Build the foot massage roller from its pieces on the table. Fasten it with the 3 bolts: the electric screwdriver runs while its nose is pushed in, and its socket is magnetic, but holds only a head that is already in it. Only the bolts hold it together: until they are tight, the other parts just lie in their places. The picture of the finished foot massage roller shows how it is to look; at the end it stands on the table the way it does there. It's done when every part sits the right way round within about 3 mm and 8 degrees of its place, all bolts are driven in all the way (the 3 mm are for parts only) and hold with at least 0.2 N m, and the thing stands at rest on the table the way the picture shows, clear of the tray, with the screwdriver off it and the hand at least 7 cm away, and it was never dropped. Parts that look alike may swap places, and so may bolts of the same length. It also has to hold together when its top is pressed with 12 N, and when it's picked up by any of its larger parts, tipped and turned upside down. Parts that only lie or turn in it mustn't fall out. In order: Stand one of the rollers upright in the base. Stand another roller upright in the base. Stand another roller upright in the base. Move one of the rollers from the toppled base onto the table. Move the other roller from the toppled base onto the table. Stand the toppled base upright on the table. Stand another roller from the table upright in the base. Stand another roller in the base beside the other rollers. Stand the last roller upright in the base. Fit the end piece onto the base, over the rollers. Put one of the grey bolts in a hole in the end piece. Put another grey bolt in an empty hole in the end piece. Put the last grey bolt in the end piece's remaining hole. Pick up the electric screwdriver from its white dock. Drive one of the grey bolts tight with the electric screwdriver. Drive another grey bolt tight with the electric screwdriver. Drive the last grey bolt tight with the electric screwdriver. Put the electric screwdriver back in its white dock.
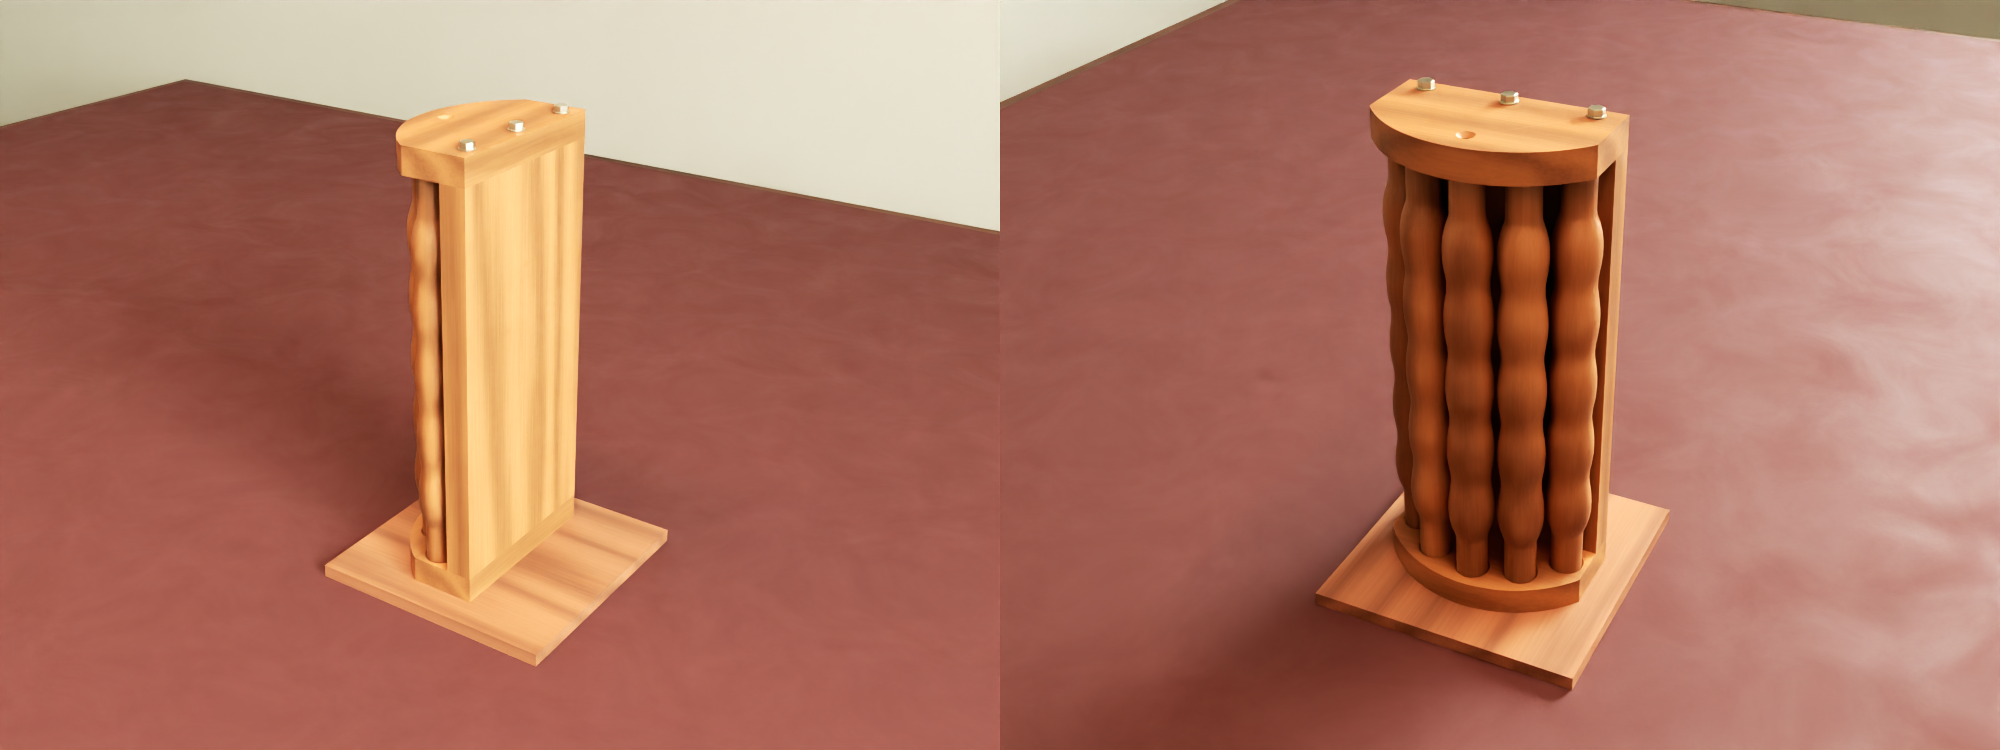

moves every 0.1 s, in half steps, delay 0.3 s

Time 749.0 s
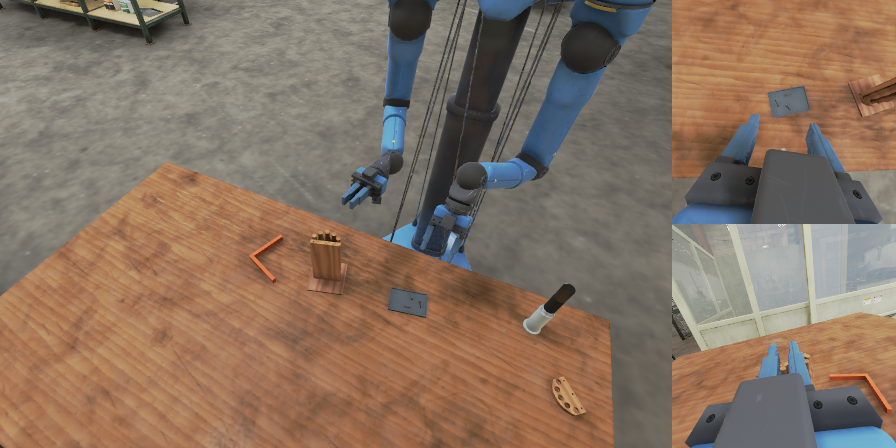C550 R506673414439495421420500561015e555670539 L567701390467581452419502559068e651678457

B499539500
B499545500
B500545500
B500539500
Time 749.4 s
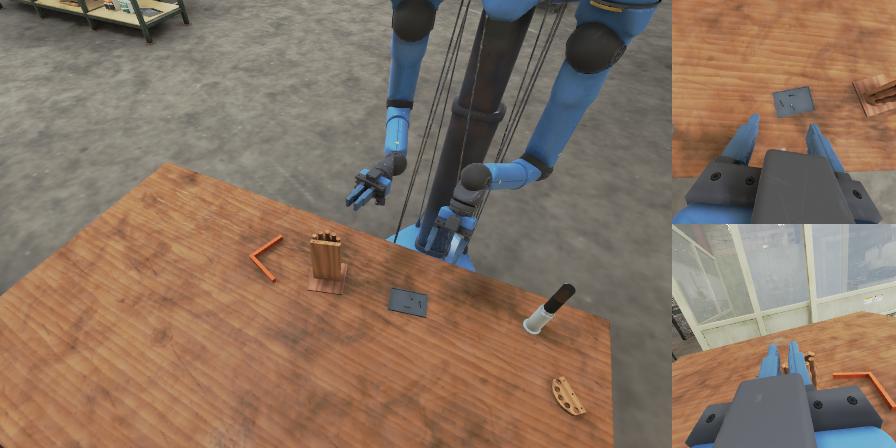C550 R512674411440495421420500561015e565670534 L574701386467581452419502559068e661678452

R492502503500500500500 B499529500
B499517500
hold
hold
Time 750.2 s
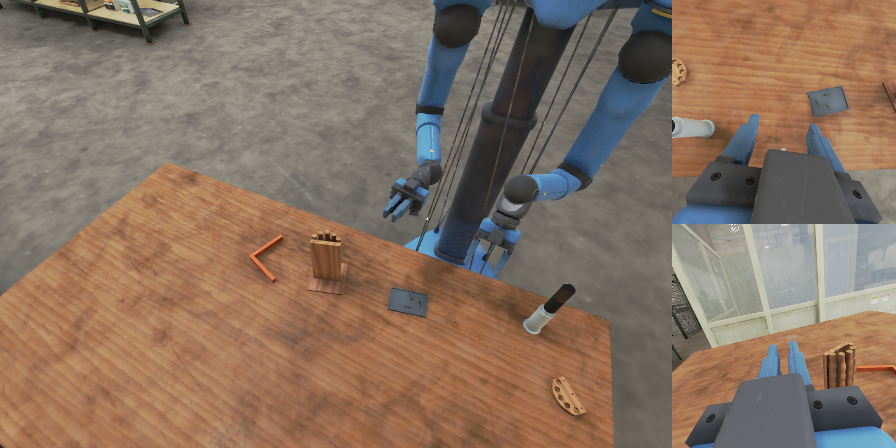C550 R533673401439495421421499561015e582670526 L594701377467581452419502559068e678678444

hold
hold
R498500501
hold
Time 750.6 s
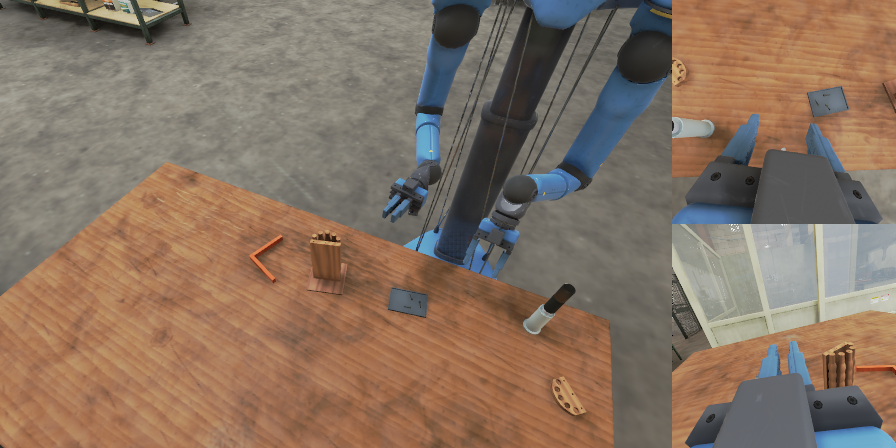C550 R533673401440495421420499561015e582670526 L595701377467581452419501559068e678678444

hold
hold
hold
hold
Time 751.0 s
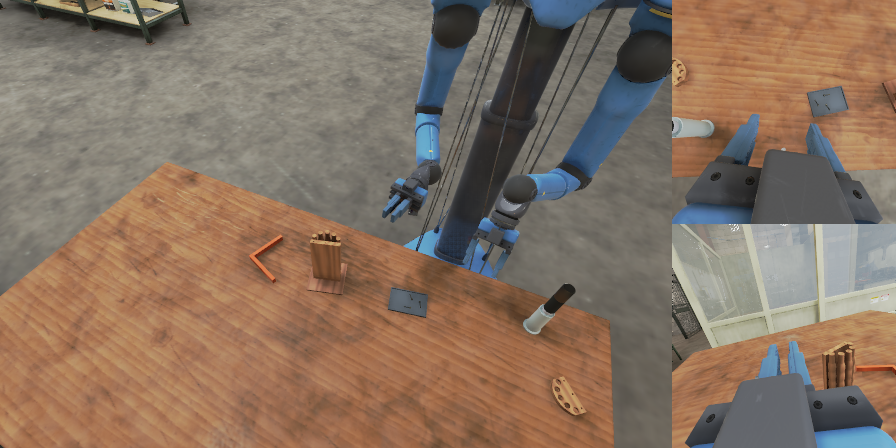C550 R533674401440495421420499561015e582670526 L594701377467581452419502559068e678678444

hold
hold
hold
hold
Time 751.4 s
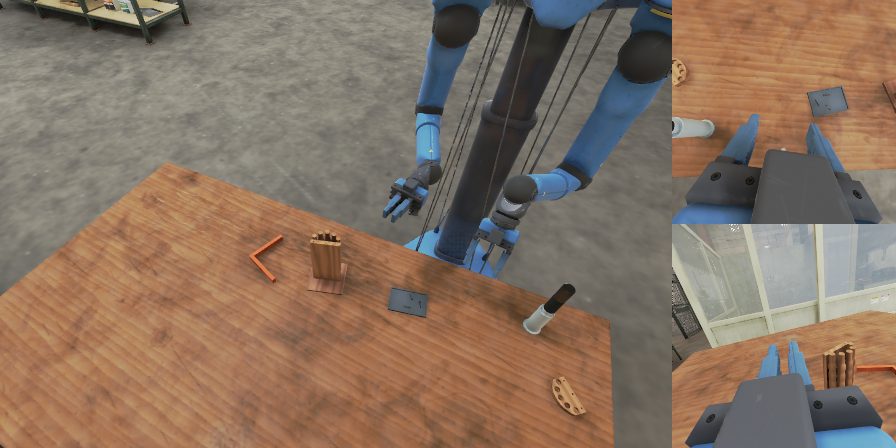C550 R533673401440495421420499561015e582670526 L594701377467581452419502559068e678678444

hold
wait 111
L502502496502498499500
L507504488503498498500
L512508478507494496500
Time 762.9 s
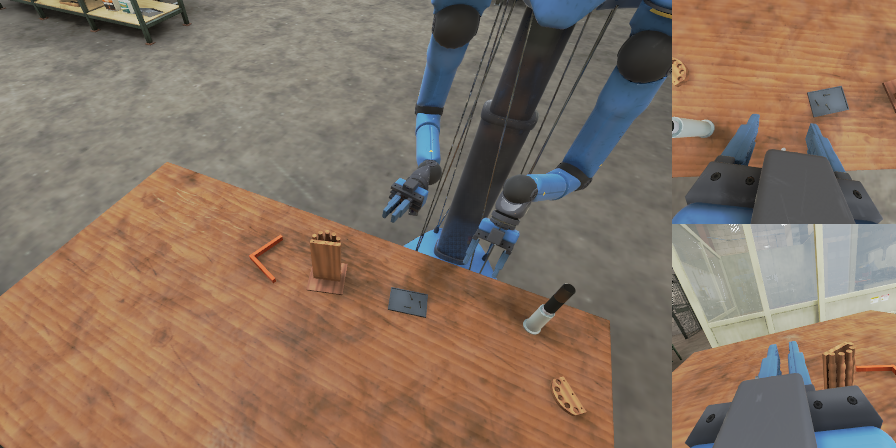C550 R533673401440495421420499561015e582670526 L594701377467581452419502559068e678678444

L518516465512490492500
L525522451517486489500
L532526439520480487500
L540528429522476486500
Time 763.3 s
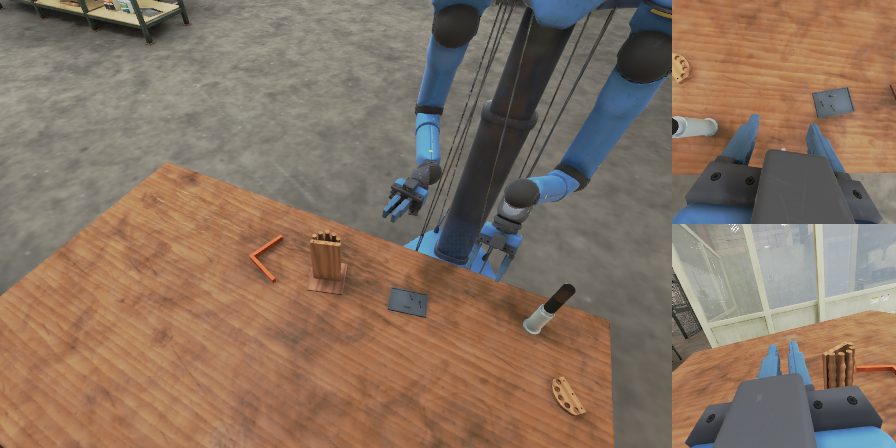C550 R533673401440495421420499561015e582670526 L596702373470584454417501556068e676678444

L545530422525472487500
L547532418524470489500
L549530417522468490500
L548530419522468493500
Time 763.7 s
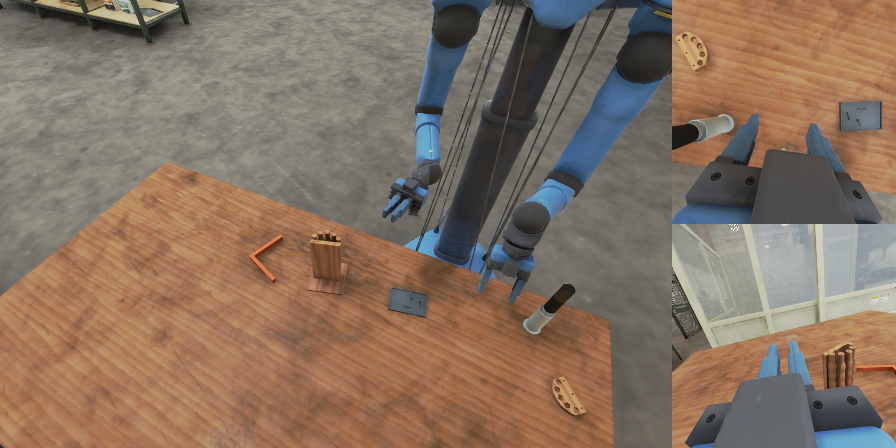C550 R533674401440495421420499561015e582670526 L606710356487594467408501540068e664677432

L552530422518468495500
L556530424517470496500
L556530424515470498500
L559528425513470499500
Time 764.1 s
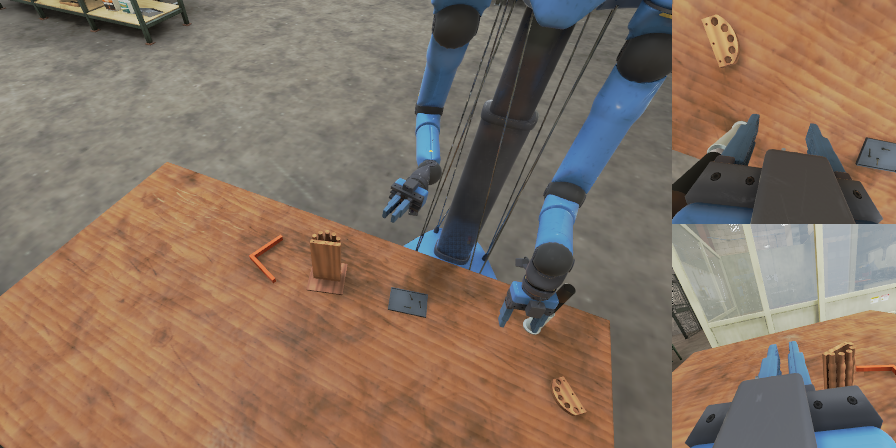C550 R533674401440495421420499561015e582670526 L616717340497598480402501519068e659674420

L560526426512472500500
L558526430510476501500
L557524433506478501500
L548518446503482501500
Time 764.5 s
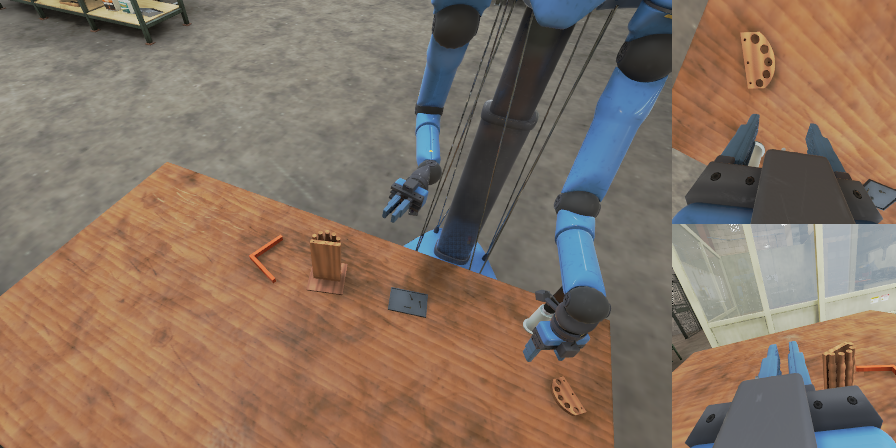C550 R533674401440495421420499561015e582670526 L631725321502600493400501494068e657666399

L535512459500488500500
L522506472500492500500
L513502483
L506500491499498498500
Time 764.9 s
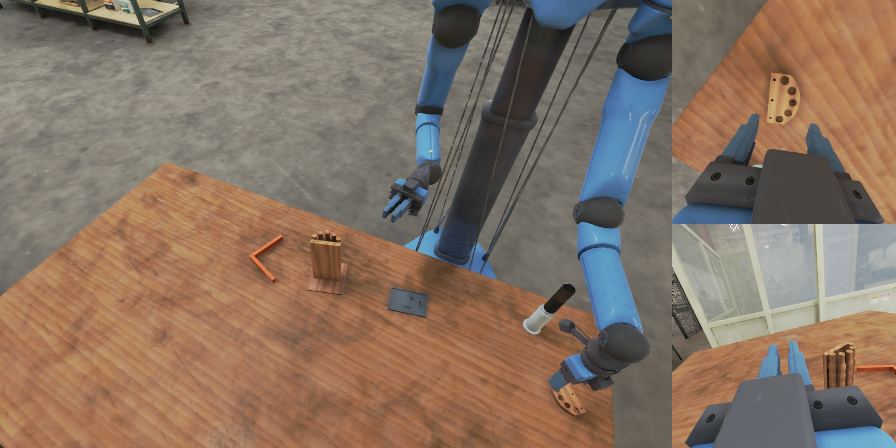C550 R533674401440495421420499561015e582670526 L641729310502600497402501482068e659660389

hold
hold
hold
hold
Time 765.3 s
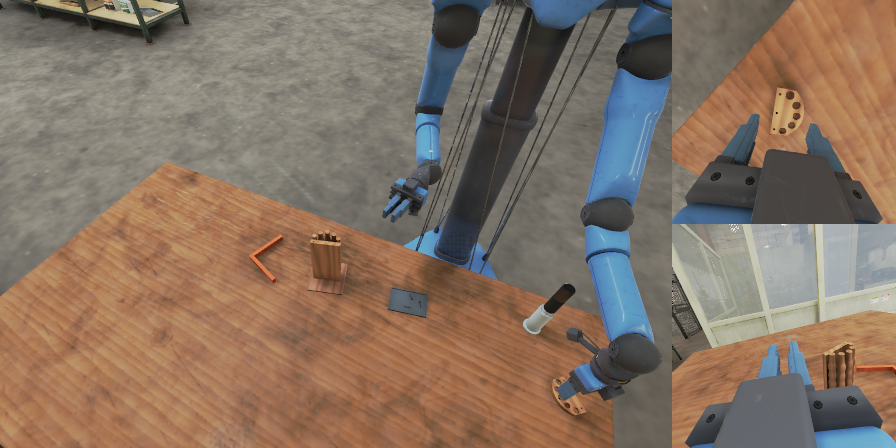C550 R533674401440495421420499561015e582670526 L644730307502600498402502479068e659656384

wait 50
L500502500
L498506501
L496514500
L494526499
L494534499
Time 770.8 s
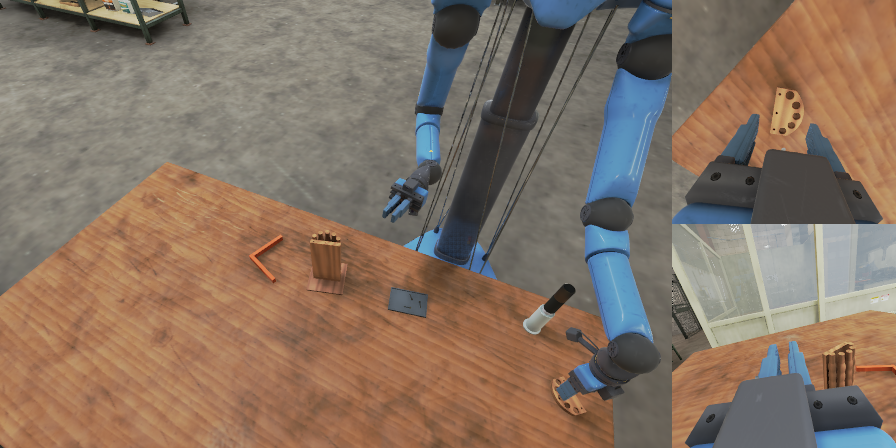C550 R533673401440495421420499561015e582670526 L644730307502600497402502479068e659656384

L494538499498498501500
L494536499
L496526498
L499516498
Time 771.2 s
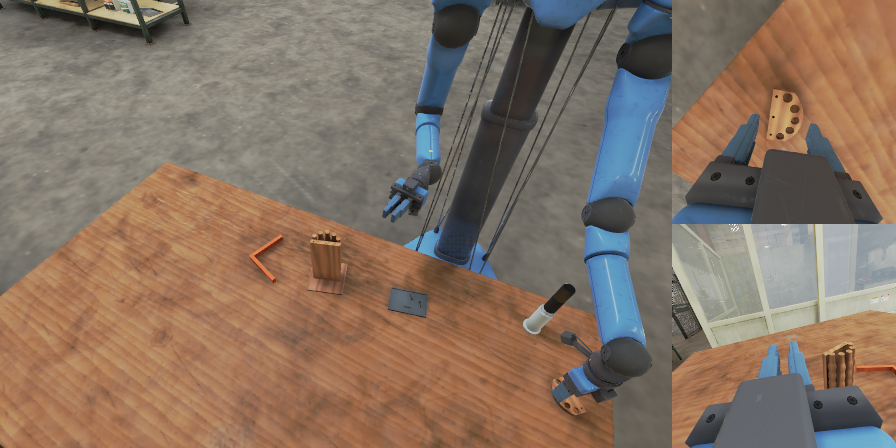C550 R533673401440495421420499561015e582670526 L643735307502600497402502479068e658655382

L500508500
hold
hold
L500500500500500500460
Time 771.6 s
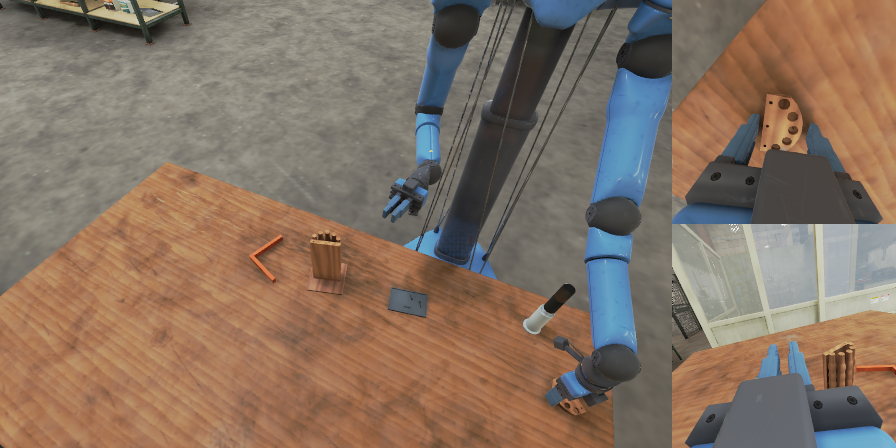C550 R533674401440495421420499561015e582670526 L642742306502600497402501479068e657651378

L500500500500500500460
L500500500500500500460
hold
hold
L500498500500500500460
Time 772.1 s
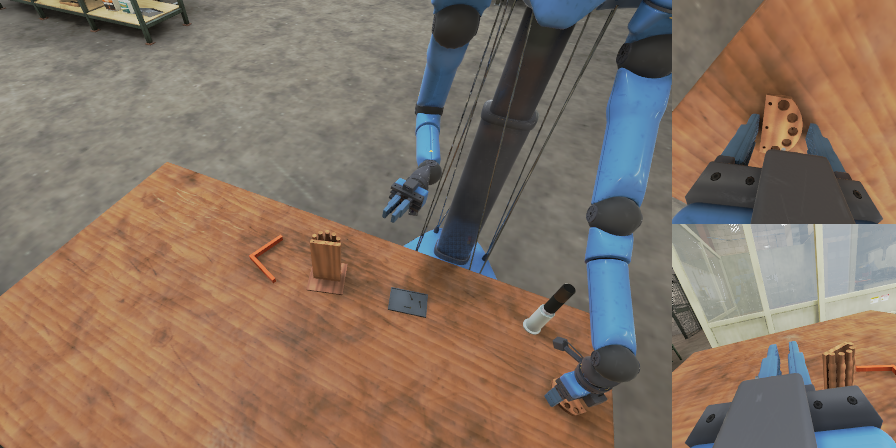C550 R533673401440495421420499561015e582670526 L642742306502600497402501479068e657651378

L500498500500500500490
L500500500500500500490
L501500502500500500490
hold
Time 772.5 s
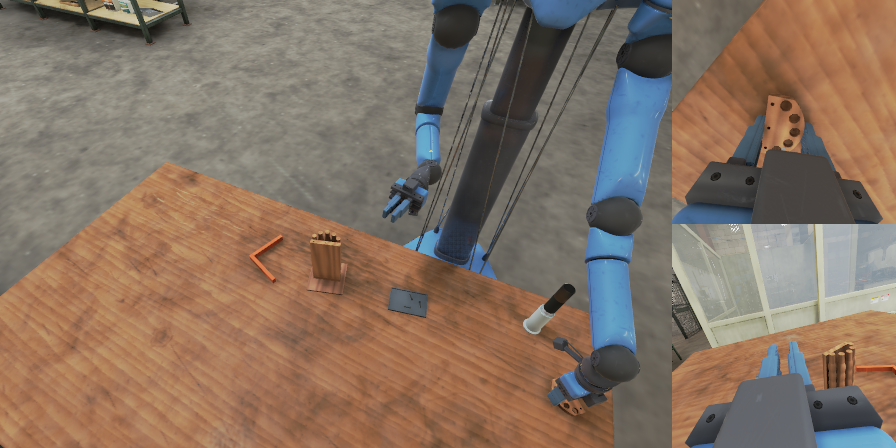C550 R533673401440495421420499561015e582670526 L642742306502600497402501479052e657651378

L500498500
L500492500
L501482502
L501472502
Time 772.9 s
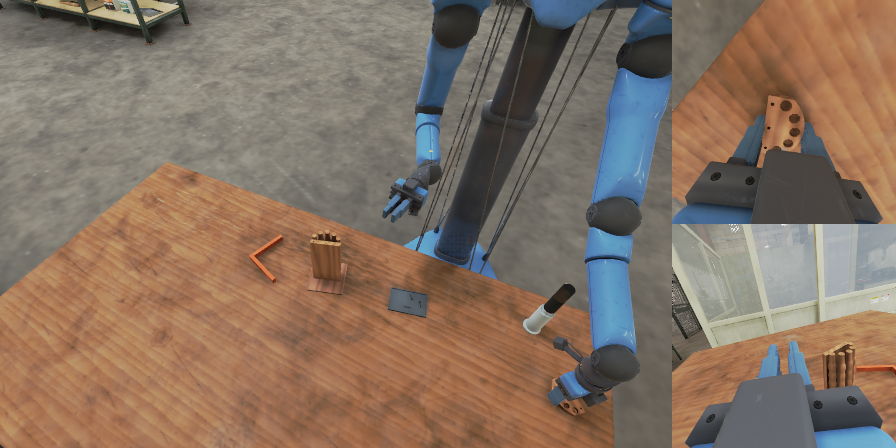C550 R533674401440495421420499561015e582670526 L642742306502600497402501479052e657651378

L500468500
L500474500
L500484500
L501494502
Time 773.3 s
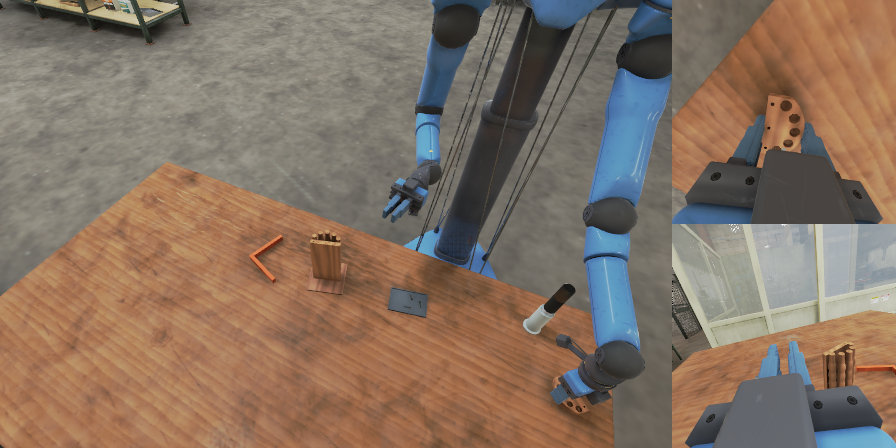C550 R533674401440495421420499561015e582670526 L642738306502600497402501478052e658654381

hold
hold
hold
hold
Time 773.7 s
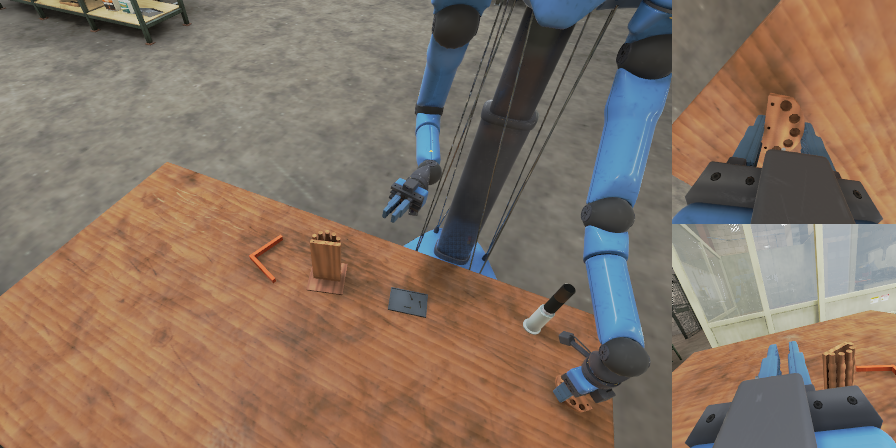C550 R533674401440495421420499561015e582670526 L642735306502600497402501478052e658655382

hold
hold
hold
L500498500
hold
hold
L500500500
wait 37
R500500500500500500505 L500496500500502500500
R503500498501500497500 L498490501498506501500
R511500495502500492500 L495480503496510500500
R521498489503498486500 L490466506494520502500
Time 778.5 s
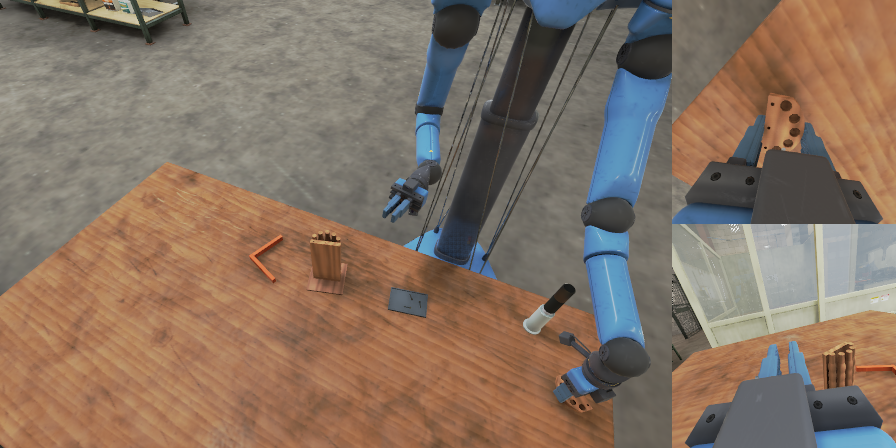C550 R533674401440495421420499561015e582670526 L642735306502600497402501478052e658655382

R531496482504496476511 L486450511491530501500
R544498477506494465500 L479434518487540501500
R557502471508488457507 L471422525481548503500
R564502466510480449500 L468418532477552508500
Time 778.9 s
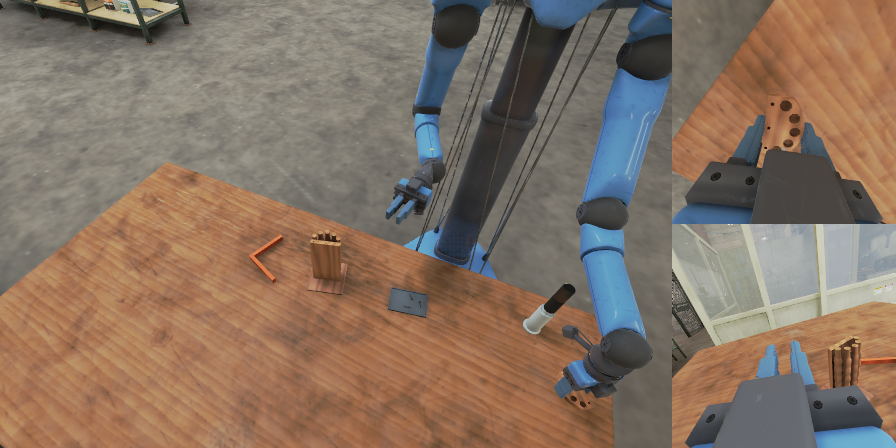C550 R537673399441503420420507560027e579670525 L640727308500600492400500493052e659660389

R566500465510474444507 L468418539474554512500
R565500468509472447500 L466420543471554514500
R564498471508470450507 L465422549470554519500
R563498472508466450500 L463426554470552524500
